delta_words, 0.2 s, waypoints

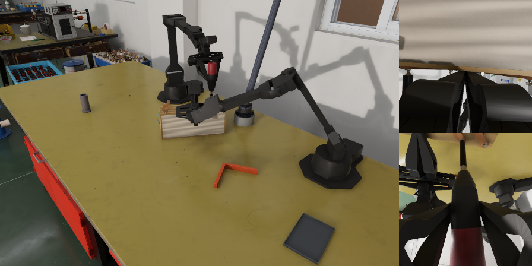R 55 395 1125, 30 67 -68, 92 0 40, 35. L -22 529 1117, -8 31 95, -100 1 -9, 0. Camera 664, 0 50 86, 100 -1 0

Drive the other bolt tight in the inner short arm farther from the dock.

R down 1 tipaway 0 close 10 L right 0 tipaway 0
